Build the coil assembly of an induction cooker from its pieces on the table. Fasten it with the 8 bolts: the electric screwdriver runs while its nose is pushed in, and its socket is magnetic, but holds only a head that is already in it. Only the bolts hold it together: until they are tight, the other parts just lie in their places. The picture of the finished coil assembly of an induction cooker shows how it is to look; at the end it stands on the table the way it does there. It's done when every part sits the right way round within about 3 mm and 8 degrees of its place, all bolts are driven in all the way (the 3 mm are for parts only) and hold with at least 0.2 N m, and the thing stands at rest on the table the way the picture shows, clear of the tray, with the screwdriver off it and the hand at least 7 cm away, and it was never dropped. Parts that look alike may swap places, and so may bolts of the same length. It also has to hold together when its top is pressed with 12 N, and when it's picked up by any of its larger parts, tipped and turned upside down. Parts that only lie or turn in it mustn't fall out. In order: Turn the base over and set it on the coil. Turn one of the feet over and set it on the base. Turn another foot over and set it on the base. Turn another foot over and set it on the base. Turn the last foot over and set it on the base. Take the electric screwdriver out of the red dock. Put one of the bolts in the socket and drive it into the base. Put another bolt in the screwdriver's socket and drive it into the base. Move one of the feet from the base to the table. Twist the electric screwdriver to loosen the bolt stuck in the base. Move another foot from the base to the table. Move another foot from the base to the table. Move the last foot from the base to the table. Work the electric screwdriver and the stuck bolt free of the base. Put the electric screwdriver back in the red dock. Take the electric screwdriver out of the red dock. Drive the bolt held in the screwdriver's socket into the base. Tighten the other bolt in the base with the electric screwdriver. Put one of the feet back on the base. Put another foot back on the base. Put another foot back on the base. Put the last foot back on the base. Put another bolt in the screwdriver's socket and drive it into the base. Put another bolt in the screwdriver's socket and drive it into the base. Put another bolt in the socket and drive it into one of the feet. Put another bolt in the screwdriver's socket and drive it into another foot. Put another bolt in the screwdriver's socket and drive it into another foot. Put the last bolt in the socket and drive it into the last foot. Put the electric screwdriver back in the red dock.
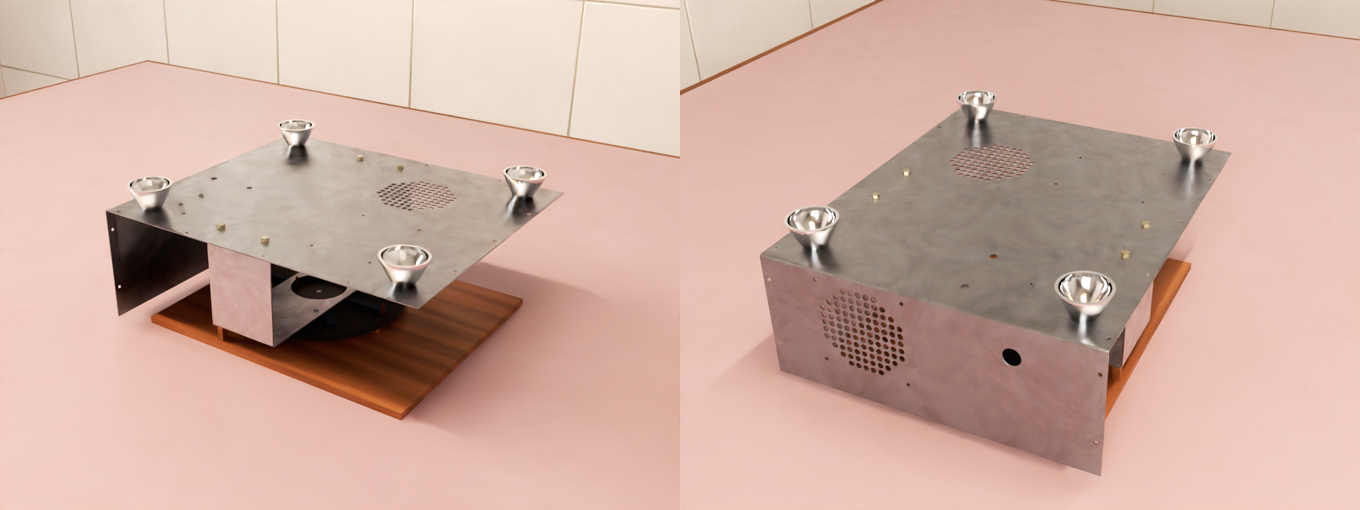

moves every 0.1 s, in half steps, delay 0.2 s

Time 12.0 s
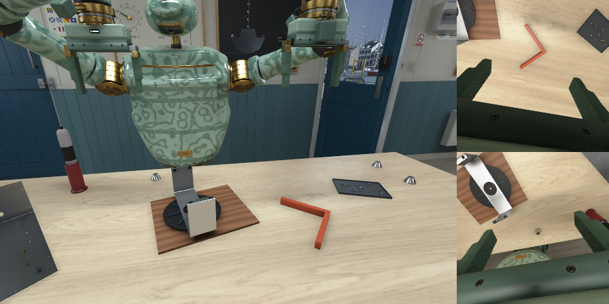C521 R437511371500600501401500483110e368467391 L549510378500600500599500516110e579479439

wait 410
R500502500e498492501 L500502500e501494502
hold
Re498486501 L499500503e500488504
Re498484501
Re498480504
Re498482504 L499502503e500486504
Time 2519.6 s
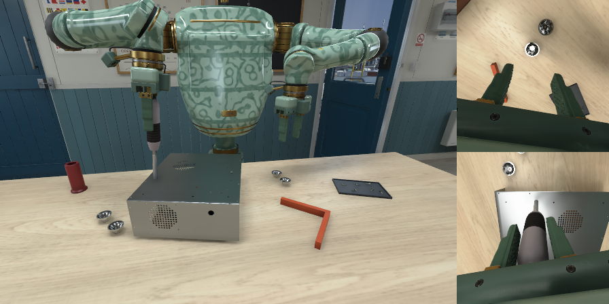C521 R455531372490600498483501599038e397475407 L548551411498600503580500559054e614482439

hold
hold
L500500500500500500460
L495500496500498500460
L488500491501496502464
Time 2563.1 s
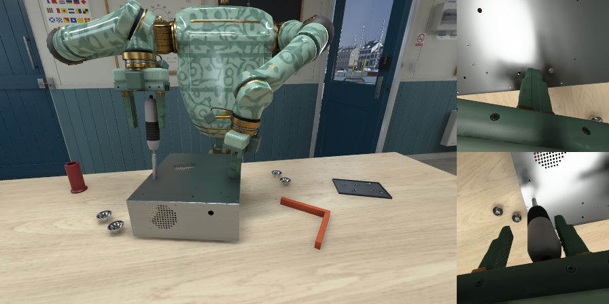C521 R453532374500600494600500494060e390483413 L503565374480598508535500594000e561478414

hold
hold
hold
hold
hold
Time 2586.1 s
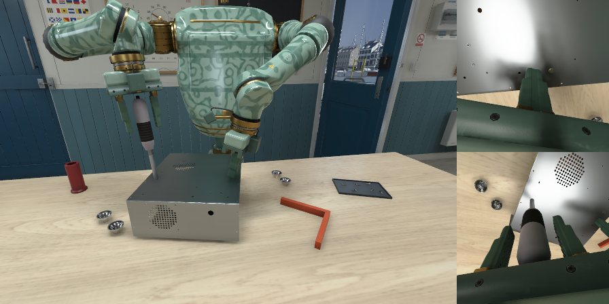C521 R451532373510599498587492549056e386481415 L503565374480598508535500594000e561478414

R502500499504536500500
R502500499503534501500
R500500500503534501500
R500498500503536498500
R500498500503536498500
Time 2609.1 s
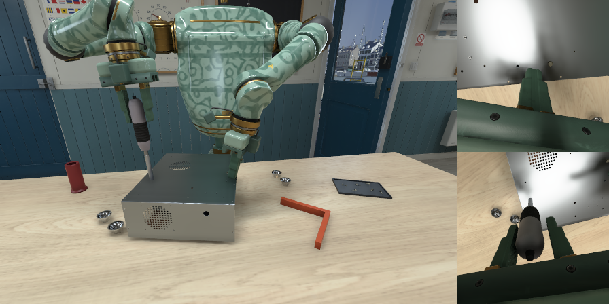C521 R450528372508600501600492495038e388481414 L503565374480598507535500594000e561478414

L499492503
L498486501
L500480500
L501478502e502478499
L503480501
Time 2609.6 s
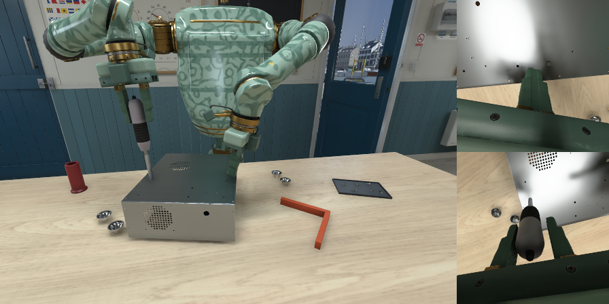C521 R450528372508600501600492495038e388481414 L503562374480598508535500594000e562476414

L502484499
L500490500
hold
hold
hold
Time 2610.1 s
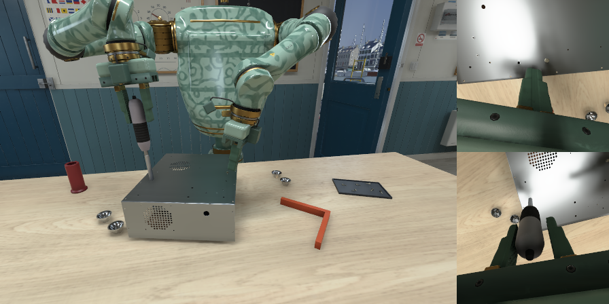C521 R450528372508600501600492495038e388480414 L503559374480598508535500594000e562473413

hold
hold
hold
hold
hold
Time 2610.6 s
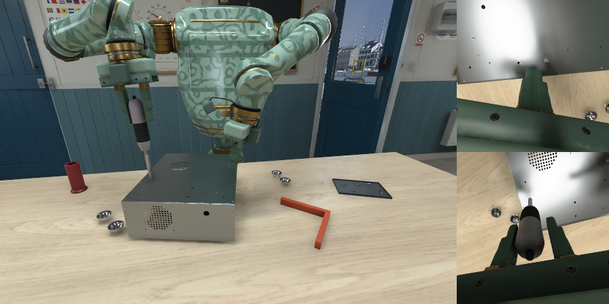C521 R450528372508600501600492495038e388481414 L503559374480598508535500594000e562473413

hold
hold
hold
hold
hold
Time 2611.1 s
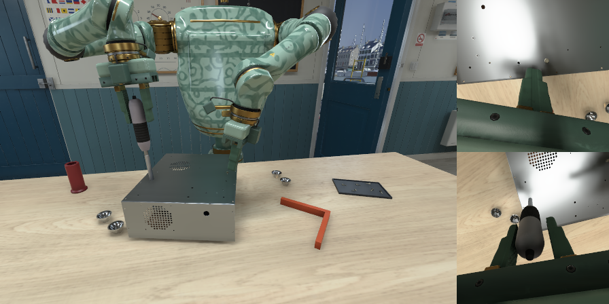C521 R450528372508600501600492495038e388481414 L503559374480598508535500594000e562473413

hold
hold
hold
hold
hold
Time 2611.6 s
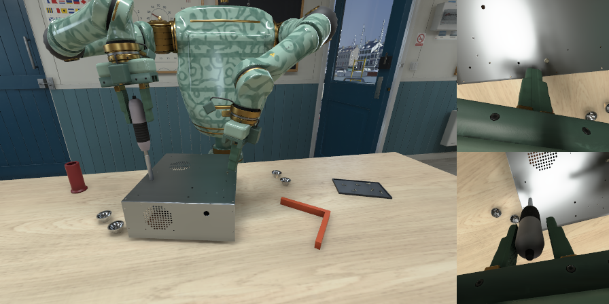C521 R450528372508600501600492495038e388481414 L503559374480598508535500594000e562473413

hold
hold
hold
hold
hold
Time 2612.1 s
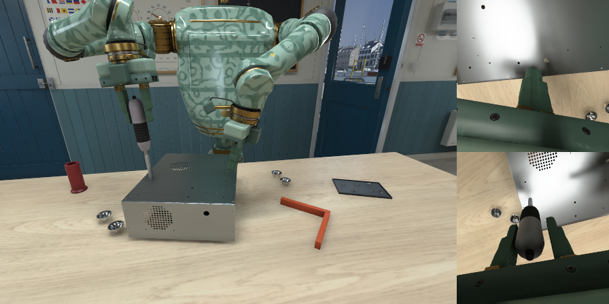C521 R450528372508600501600492495038e388481414 L503559374480598508535500594000e562473413

hold
hold
hold
hold
hold
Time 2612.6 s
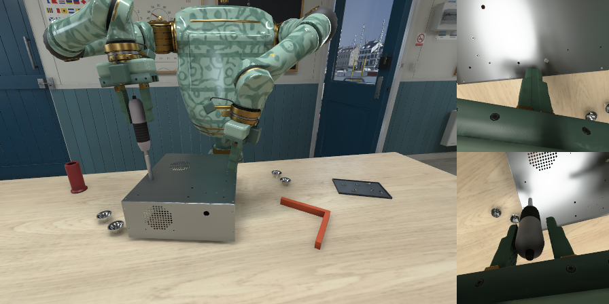C521 R450528372508600501600492495038e388481414 L503559374480598508535500594000e562473413

hold
hold
hold
hold
hold
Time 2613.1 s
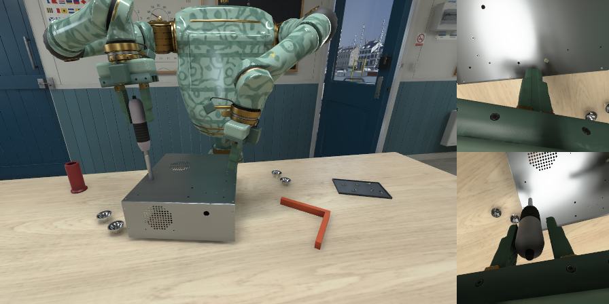C521 R450528372508600501600492495038e388481414 L503559374480598508535500594000e562473413

hold
hold
hold
hold
hold
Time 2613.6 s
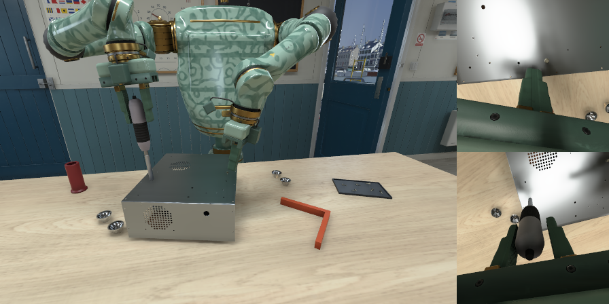C521 R450528372508600501600492495038e388481414 L503559374480598508535500594000e562473413

hold
hold
hold
hold
hold
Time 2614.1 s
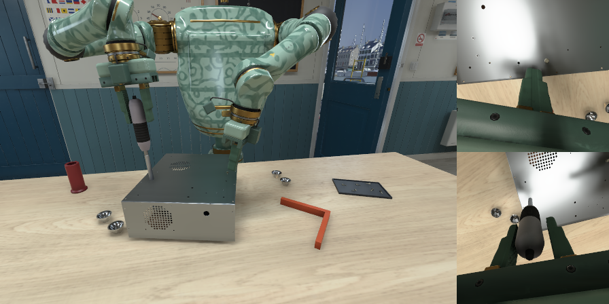C521 R450528372508600501600492495038e388481414 L503559374480598508535500594000e562473413

hold
hold
hold
hold
hold
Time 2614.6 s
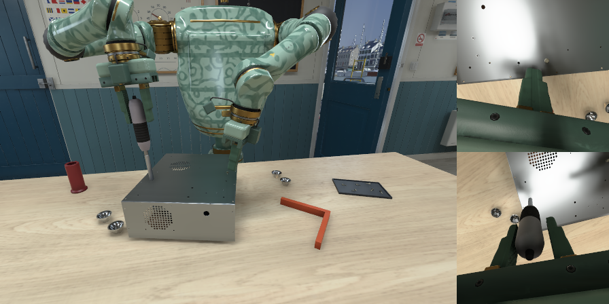C521 R450528372508600501600492495038e388481414 L503559374480598508535500594000e562473413

hold
hold
hold
hold
hold
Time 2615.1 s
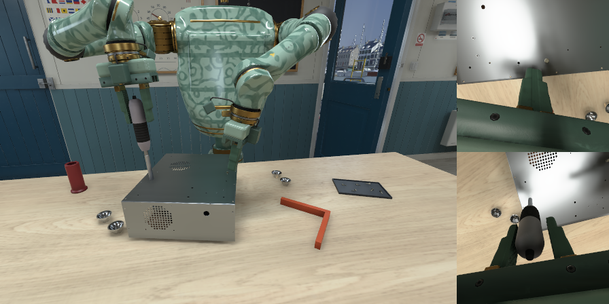C521 R450528372508600501600492495038e388481414 L503559374480598508535500594000e562473413

hold
hold
hold
hold
hold
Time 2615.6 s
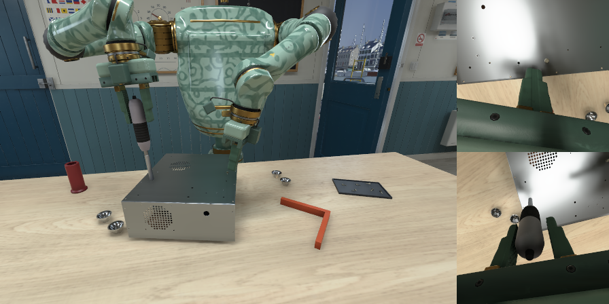C521 R450528372508600501600492495038e388481414 L503559374480598508535500594000e562473413

hold
hold
hold
hold
hold
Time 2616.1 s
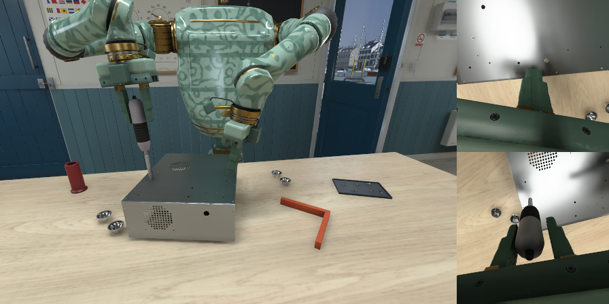C521 R450528372508600501600492495038e388481414 L503559374480598508535500594000e562473413

hold
hold
hold
hold
hold
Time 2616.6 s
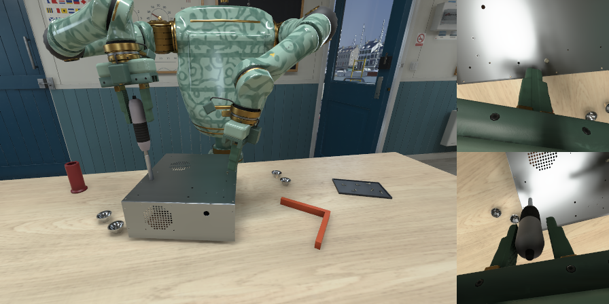C521 R450528372508600501600492495038e388481414 L503559374480598508535500594000e562473413

hold
hold
hold
hold
hold
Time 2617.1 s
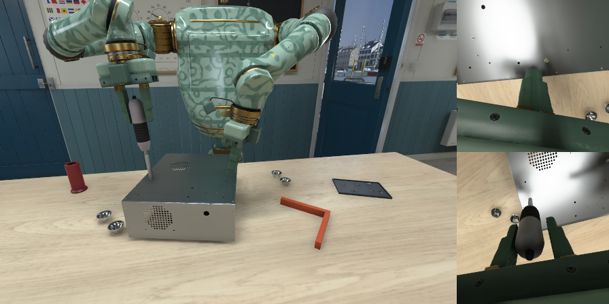C521 R450528372508600501600492495038e388481414 L503559374480598508535500594000e562473413

hold
hold
hold
hold
hold
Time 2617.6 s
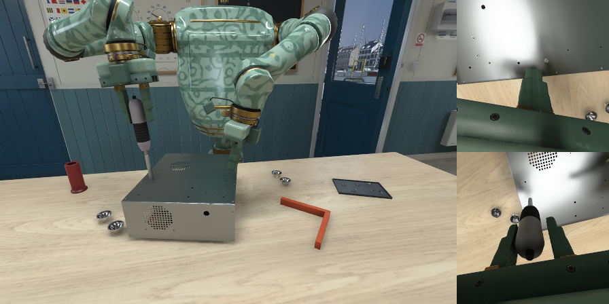C521 R450528372508600501600492495038e388481414 L503559374480598508535500594000e562473413

hold
hold
hold
hold
hold
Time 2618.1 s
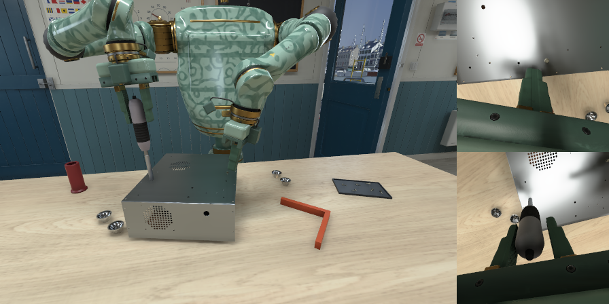C521 R450528372508600501600492495038e388481414 L503559374480598508535500594000e562473413

hold
hold
hold
hold
hold
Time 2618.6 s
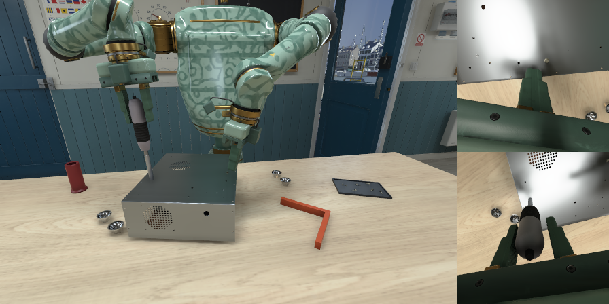C521 R450528372508600501600492495038e388481414 L503559374480598508535500594000e562473413

hold
hold
hold
hold
hold
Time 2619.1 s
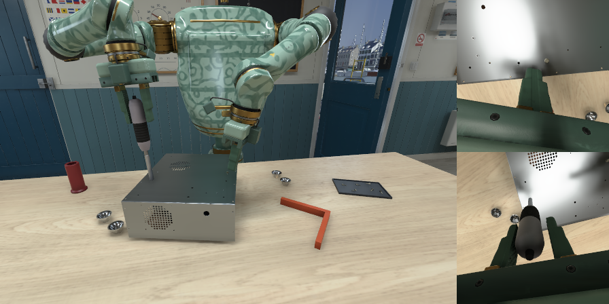C521 R450528372508600501600492495038e388481414 L503559374480598508535500594000e562473413

hold
hold
hold
hold
hold
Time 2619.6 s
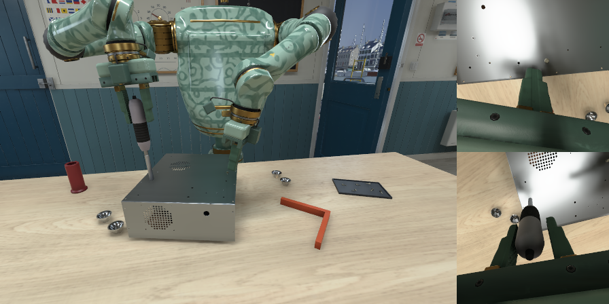C521 R450528372508600501600492495038e388481414 L503559374480598508535500594000e562473413

hold
hold
hold
hold
hold
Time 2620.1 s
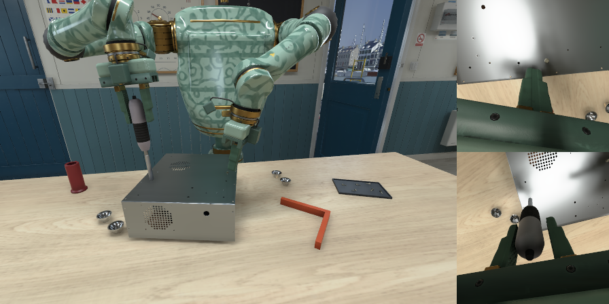C521 R450528372508600501600492495038e388481414 L503559374480598508535500594000e562473413

hold
hold
hold
hold
hold
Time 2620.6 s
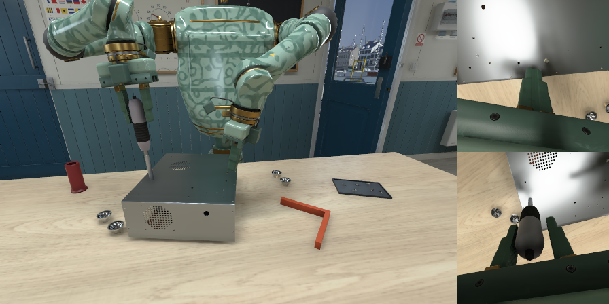C521 R450528372508600501600492495038e388481414 L503559374480598508535500594000e562473413

hold
hold
hold
hold
hold
